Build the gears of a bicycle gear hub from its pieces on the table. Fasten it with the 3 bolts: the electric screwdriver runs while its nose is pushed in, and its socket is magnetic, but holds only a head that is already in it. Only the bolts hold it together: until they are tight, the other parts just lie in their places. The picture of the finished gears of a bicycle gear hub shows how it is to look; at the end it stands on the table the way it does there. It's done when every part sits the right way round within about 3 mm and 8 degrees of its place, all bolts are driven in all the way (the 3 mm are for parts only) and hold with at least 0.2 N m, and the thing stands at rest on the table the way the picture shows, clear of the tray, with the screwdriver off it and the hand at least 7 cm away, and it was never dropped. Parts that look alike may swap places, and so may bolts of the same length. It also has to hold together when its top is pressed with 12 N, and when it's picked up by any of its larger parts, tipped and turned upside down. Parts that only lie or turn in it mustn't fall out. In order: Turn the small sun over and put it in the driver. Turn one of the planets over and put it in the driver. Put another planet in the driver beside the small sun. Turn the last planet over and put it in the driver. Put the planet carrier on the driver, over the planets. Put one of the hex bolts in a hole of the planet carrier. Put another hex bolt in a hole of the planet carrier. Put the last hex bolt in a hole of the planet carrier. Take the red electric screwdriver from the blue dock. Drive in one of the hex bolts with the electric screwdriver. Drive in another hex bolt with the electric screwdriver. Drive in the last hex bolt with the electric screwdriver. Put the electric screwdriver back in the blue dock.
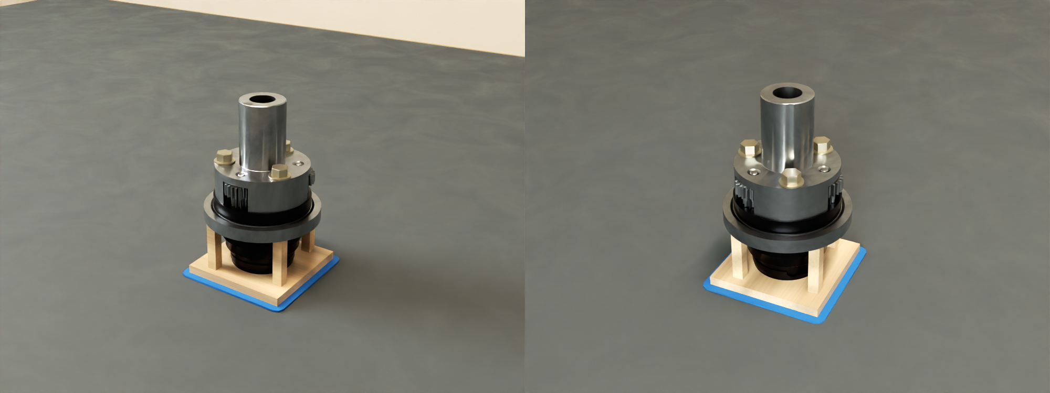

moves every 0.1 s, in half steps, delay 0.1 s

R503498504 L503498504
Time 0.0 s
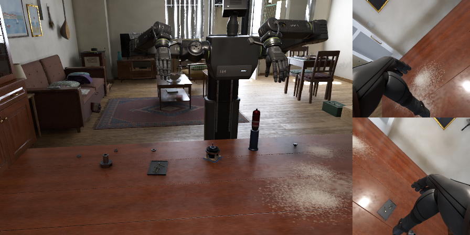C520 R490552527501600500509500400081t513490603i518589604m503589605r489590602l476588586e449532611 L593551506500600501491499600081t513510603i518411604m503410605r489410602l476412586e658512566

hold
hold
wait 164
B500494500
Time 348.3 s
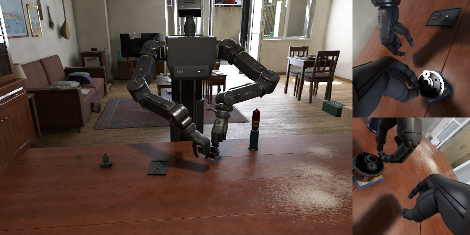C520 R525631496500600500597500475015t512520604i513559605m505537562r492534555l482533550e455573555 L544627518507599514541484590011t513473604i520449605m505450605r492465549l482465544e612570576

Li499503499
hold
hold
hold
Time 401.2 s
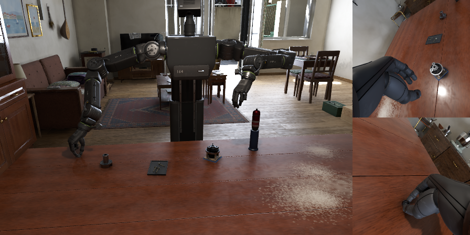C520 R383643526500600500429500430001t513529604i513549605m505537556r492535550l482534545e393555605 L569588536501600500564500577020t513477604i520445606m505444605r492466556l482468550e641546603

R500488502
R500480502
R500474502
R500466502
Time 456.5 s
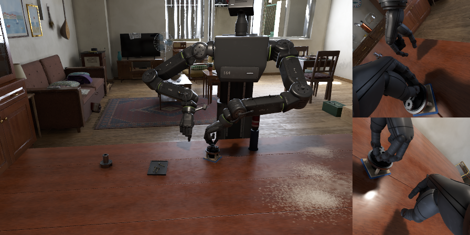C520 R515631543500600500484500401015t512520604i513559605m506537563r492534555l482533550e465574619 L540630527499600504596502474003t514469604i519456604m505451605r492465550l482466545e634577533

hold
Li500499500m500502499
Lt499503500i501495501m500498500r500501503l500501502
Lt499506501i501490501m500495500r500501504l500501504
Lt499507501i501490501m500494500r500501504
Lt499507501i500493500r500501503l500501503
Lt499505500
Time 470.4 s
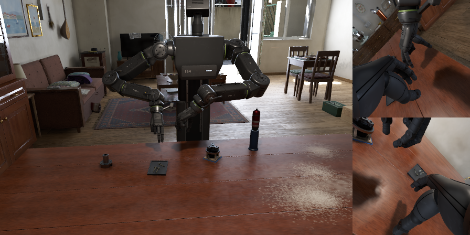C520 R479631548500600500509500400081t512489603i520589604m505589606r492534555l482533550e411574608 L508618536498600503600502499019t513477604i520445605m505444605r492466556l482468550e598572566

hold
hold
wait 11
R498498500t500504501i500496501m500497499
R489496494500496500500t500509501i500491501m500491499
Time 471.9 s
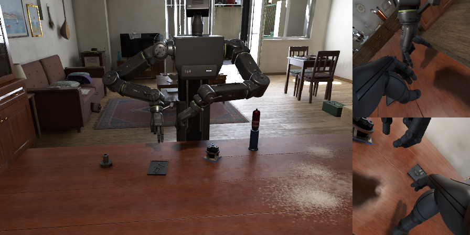C520 R479631548500600500509500400081t512489603i520589604m505589606r492534555l482533550e411574608 L508618536498600503600502499019t513477604i520445605m505444605r492466556l482468550e598572566

R475492484500492500500t500512501i500488501m500488500
R454488469500486500500t500513500i500488500m500487500
R436484458500480500500t500512500i500489500m500487500
R416480445500472500500t500505500i500499500m500496500
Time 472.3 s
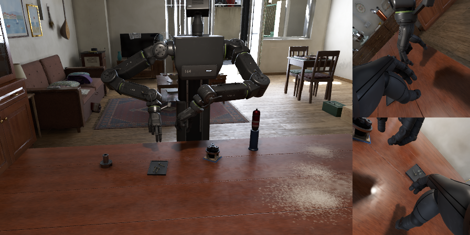C520 R475630545500600500513500401062t512502604i520576606m505577605r492534555l482533550e409570608 L508618536498600503600502499019t513477604i520445605m505444605r492466556l482468550e598572566

R404476435500468500500t501511500i500495500m500495500
R394474427500466500500t501521497i499490499m500491498r500500498l500500498
R392472423498468500500t502530493i499483498m500485497l501500498
R389472421498468498500t500496501i500499500m500499501r500500499l501500500
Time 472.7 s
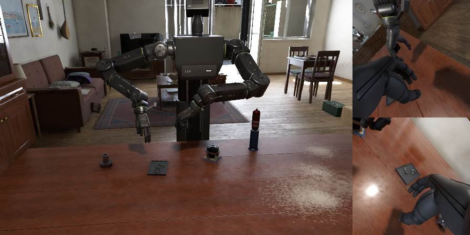C520 R461628536500600501530501405039t513516604i520568605m505567605r492534555l482533549e404556607 L508618536498600503600502499019t513477604i520445605m505444605r492466556l482468550e598572566

R389472421498468498500r500500502l500500502
R387470420498466498500t499483503
R389470417496466501500
R391472417496466501500
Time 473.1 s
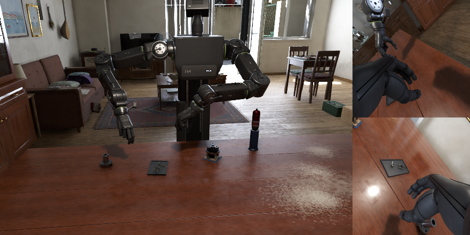C520 R442624523500600501546501411039t513514605i520566605m505566605r492534555l482533550e403550605 L508618536498600503600502499019t513477604i520445605m505444605r492466556l482468550e598572566

R395478420496466499500
R405490431498466498500
R417506443498470498500
R436520458500476500500
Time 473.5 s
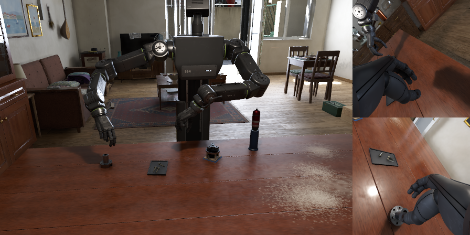C520 R424620509500600500562500421041t513512604i520567605m505566606r492534555l482533550e407557597 L508618536498600503600502499019t513477604i520445605m505444605r492466556l482468550e598572566

R457526471500482500500
R475526486
R491522495
R498514502
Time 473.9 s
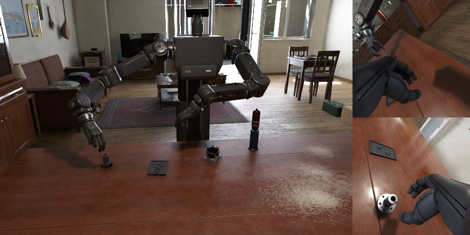C520 R415624503502600500570499429041t513512604i520567605m505566606r492534555l482533550e414564588 L508618536498600503600502499019t513477604i520445605m505444605r492466556l482468550e598572566

hold
hold
R502500502
hold
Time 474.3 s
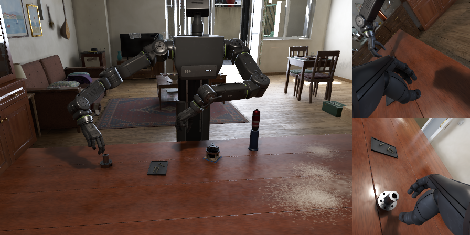C520 R415626503501600500571499430041t513512604i520567605m505566606r492534555l482533550e415565587 L508618536498600503600502499019t513477604i520445605m505444605r492466556l482468550e598572566

hold
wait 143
R505500505
R508502509
R516504511498500502500
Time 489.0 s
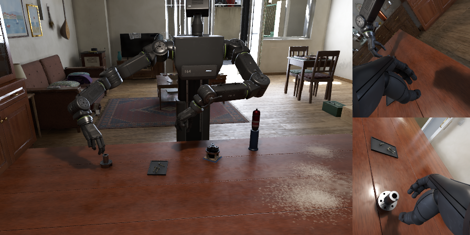C520 R415627503501600500571499430041t513512604i520567605m505566606r492534555l482533550e415565587 L508618536498600503600502499019t513477604i520445605m505444605r492466556l482468550e598572566

R525508514
R531514517
R531520517
R527526516
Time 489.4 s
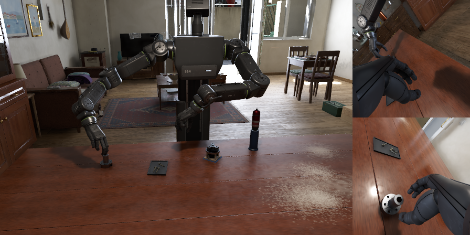C520 R418628505500600499571500430041t513512604i520567605m505566606r492534555l482533550e413565589 L508618536498600503600502499019t513477604i520445605m505444605r492466556l482468550e598572566

R520530513
R512534508
R503536506
R501534506
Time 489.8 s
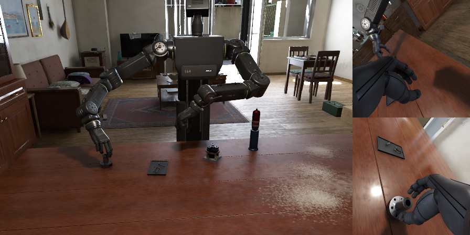C520 R421634506500600499571500430041t513512604i520567605m505566606r492534555l482533550e414567591 L508618536498600503600502499019t513477604i520445605m505444605r492466556l482468550e598572566

R501528506
R501520504
R500514502
hold
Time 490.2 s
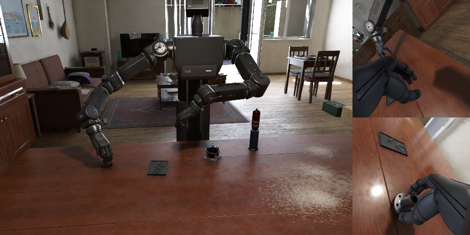C520 R421639507500600499571500430041t513512604i520567605m505566606r492534555l482533550e416570590 L508618536498600503600502499019t513477604i520445605m505444605r492466556l482468550e598572566

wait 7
R502496502
R506496501500502500500
hold
hold
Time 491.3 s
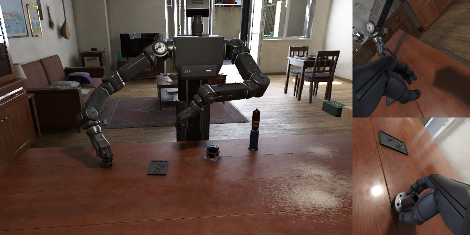C520 R421639506500600499571500429041t513512604i520567605m505566606r492534555l482533550e416570589 L508618536498600503600502499019t513477604i520445605m505444605r492466556l482468550e598572566

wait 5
R502498502
hold
R502496502500498500500
R502496500500496500500
hold
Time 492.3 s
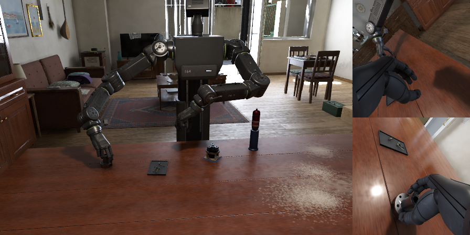C520 R421639506500600500571500429041t513512604i520567605m505566606r492534555l482533550e416571589 L508618536498600503600502499019t513477604i520445605m505444605r492466556l482468550e598572566

hold
hold
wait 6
R503496504500504500500
R503496504500506500500
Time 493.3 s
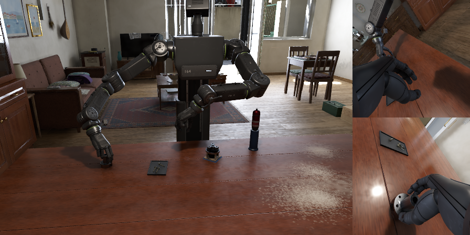C520 R421639506500600500572500430041t513512604i520567605m505566606r492534555l482533550e417571589 L508618536498600503600502499019t513477604i520445605m505444605r492466556l482468550e598572566

hold
hold
hold
hold
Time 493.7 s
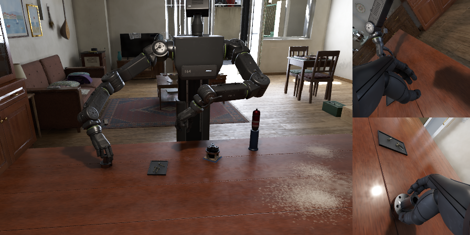C520 R421639506500600500570500428041t513512604i520567605m505566606r492534555l482533550e416570589 L508618536498600503600502499019t513477604i520445605m505444605r492466556l482468550e598572566

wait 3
Rt500504500i500497500m500497500
Rt500506500i500495500m500494500
Ri500495500
Rt500505500i500495500m500494500
Rt500504500i500495500m500494500
Rt500504500i500495500m500494500
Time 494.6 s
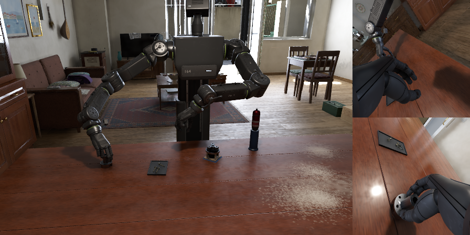C520 R421639506500600500570500428030t513518605i520561605m505560606r492534555l482533550e416570590 L508618536498600503600502499019t513477604i520445605m505444605r492466556l482468550e598572566

Rt500504500i500495500m500494500
Rt500504500i500495500m500499499
Rt500499500i500495500
Rt500503499i500499499m500496498
Rt500508498i500497499m500493499r500500498l500500499
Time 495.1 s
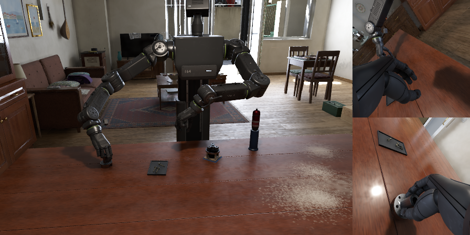C520 R422639506500600500570500428022t513521605i520555606m505555605r492534555l482533550e416570589 L508618536498600503600502499019t513477604i520445605m505444605r492466556l482468550e598572566

Rt501510498i499496499m500493499l500500498
Ri499496499m500494498r500500497l501500498
Rl501500498
Rr500500498l501500498
Rr500500498l500500498
Rr500500498l500500498
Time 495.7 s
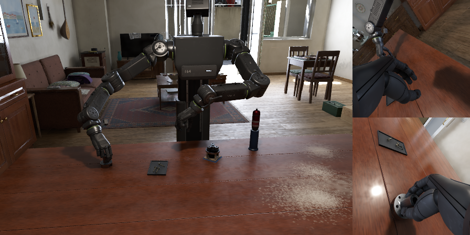C520 R421639506500600500570500428019t513522604i520554605m505554605r492534551l483533547e416570590 L508618536498600503600502499019t513477604i520445605m505444605r492466556l482468550e598572566

Rr500500498l500500498
Rt500509498r500500498
Rt501512497i499495499m500492497r500501498l500500498
Rt501513497
Rt501513496r499501499l500501499
Rr499501499
Ri500494498
Rr500501499l500501499
Rr500501499
hold
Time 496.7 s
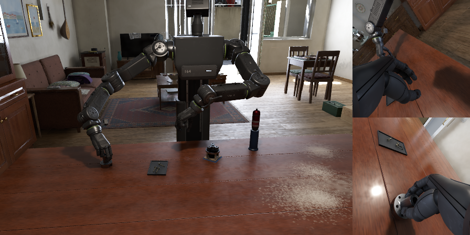C520 R421639506500600500570500428018t513523604i520553605m505554605r492536547l482535543e416570590 L508618536498600503600502499019t513477604i520445605m505444605r492466556l482468550e598572566

Ri499496499
hold
hold
Rm500491496
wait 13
Rt502512497
hold
hold
hold
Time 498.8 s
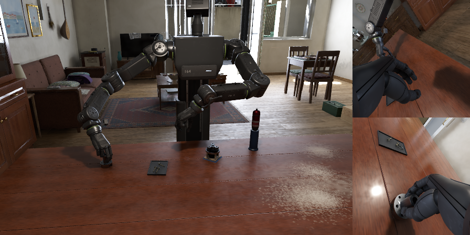C520 R421639506500600500570500428018t513523604i520553605m505554605r492536547l482535543e416570590 L508618536498600503600502499019t513477604i520445605m505444605r492466556l482468550e598572566

Rm500491496
hold
Rt501513497 Lt500502500i500498500m500499500
R502492502 L508500499500498500500t500507500i500493500m500493500
R502486502 L517500493500496500500t500510500i500490500m500490500
R509476503 L537500481500492500500
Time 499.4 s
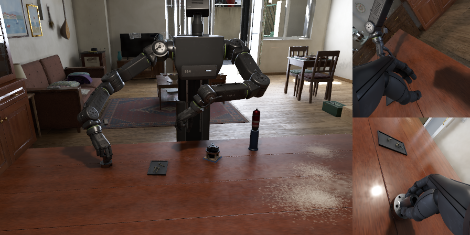C520 R421638506500600500570500428018t514523605i520553605m505554605r492536547l482535543e416570590 L508618535498600503600502500031t512482604i520439605m505438605r492466556l482468550e598572566

R517466503498500502500 L558498470498488500500
R534458506 L580496456498482498500
R550454510e480472514 L598494445498478498500
R569460513 L609494439498476498500
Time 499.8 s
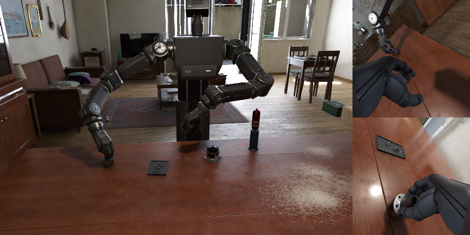C520 R424634506499600499570500428018t514523605i520553605m505554605r492536547l482535543e414568591 L517618530498600503600501507040t512487604i520435605m505434605r492466556l482468550e603571567

R581468513 L613494436498476498500
R592478515t500513497 L611498439498474498500
R598480514 L607502439498474498500
R600480514 L603510440500474498500
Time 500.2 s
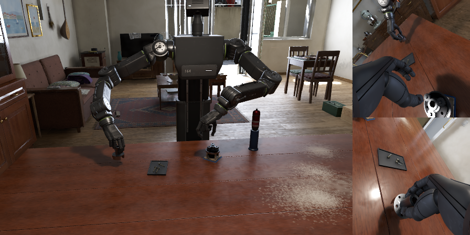C520 R437629508499600499570500428018t514523605i520553605m505554605r492536547l482535543e411564594 L535617519499600502598501521040t512487604i520435605m505434605r492466556l482468550e613569570

R602476513t500513496 L601518438500476498500
R600476516 L597528441498476498500
R598478518 L596536445498478498500
R596482518 L583542453498480498500
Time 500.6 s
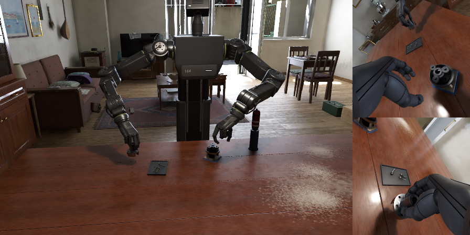C520 R453626510499600499570500428018t514523605i520554605m505554605r492536547l482535543e411564593 L551620509499600501594500534040t512487604i520435605m505434605r492466556l482468550e618569573

R598484518500498498500 L571546464498484498500
R598486516e518518477 L551540475498488498500
R598484516m500490496 L532532486e496506499
R598484516 L517520493
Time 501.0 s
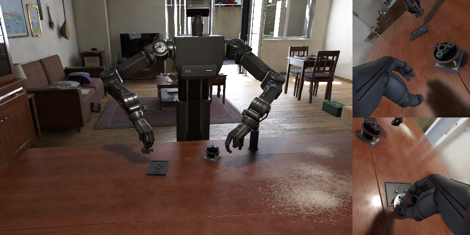C520 R469624512499600499570500429018t513523604i520554605m505554605r492536547l482535543e414567591 L561628503499600501591500542040t512487604i520435605m505434605r492466556l482468550e618571575

R598480518
R600480517
R600478517
R596478516
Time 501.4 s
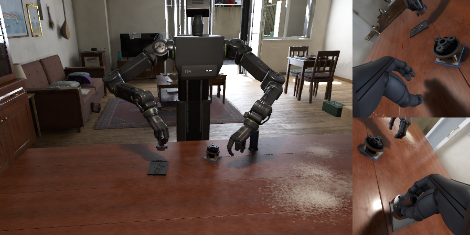C520 R485622514499600499570500429018t513523605i520554605m505554605r492536547l482535543e418570587 L563629502500600500590500543040t512487604i520435605m505434605r492466556l482468550e618571574

R594478517
R594478515
R598480516
R598482516
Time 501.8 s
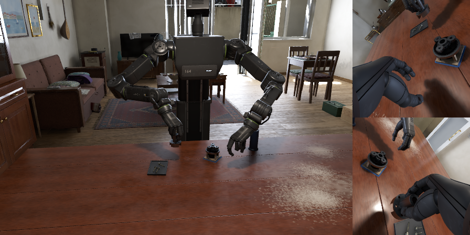C520 R500619516499600500570500429018t513523605i520554605m505554605r492536547l482535543e425575581 L563630502500600500590500543040t512487604i520435605m505434605r492466556l482468550e618571574

R596482516
R596484516
R598484516
R602486515
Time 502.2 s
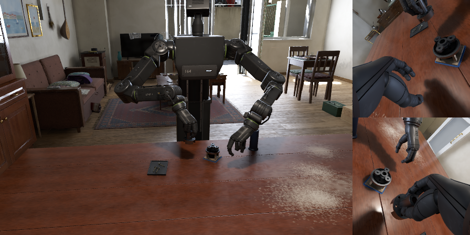C520 R516616519499600500570500429018t513523605i520554605m505554605r492536547l482535543e435580576 L563630502500600500590500543040t512487604i520435605m505434605r492466556l482468550e618571574

R602488517
R596494516
R584502516t499512497
R567512513
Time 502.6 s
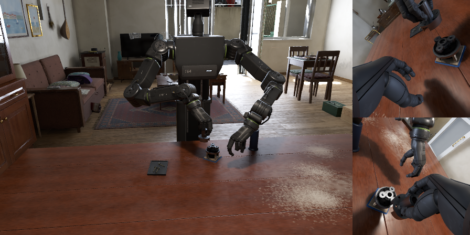C520 R532615521499600500570500429018t513523605i520554605m505554605r492536547l482535543e447584570 L563630502500600500590500543040t512487604i520435605m505434605r492466556l482468550e618571574

R550520510
R532522507t500513496
R517522507
R507516505m499490495
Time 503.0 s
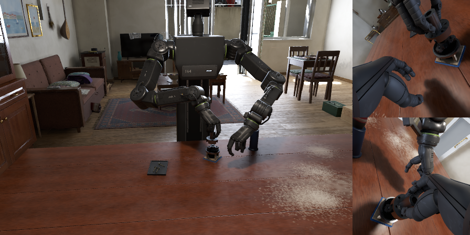C520 R540619522499600500570500429018t513523604i520553605m505554605r492536547l482535543e455587569 L563630502500600500590500543040t512487604i520435605m505434605r492466556l482468550e618571574

hold
R500502502
hold
Rt501513497
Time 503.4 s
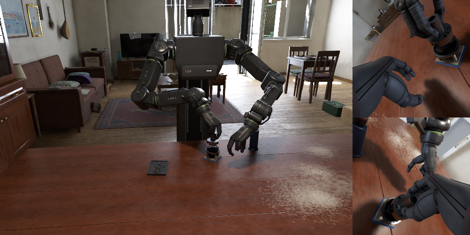C520 R540621522499600499570500429018t513523604i520553605m504553605r492536547l482535543e456588570 L563630502500600500590500543040t512487604i520435605m505434605r492466556l482468550e618571574

hold
hold
hold
hold
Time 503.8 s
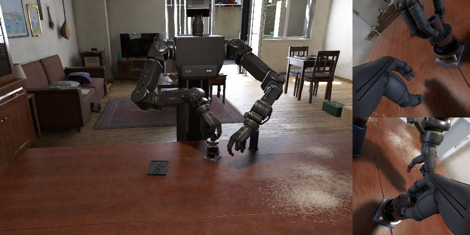C520 R540621522500600499570500429018t513523605i520553605m504553605r492536547l482535543e456588570 L563630502500600500590500543040t512487604i520435605m505434605r492466556l482468550e618571574

hold
hold
hold
Ri499496499
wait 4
Rt500513497
hold
hold
Rt499513496
hold
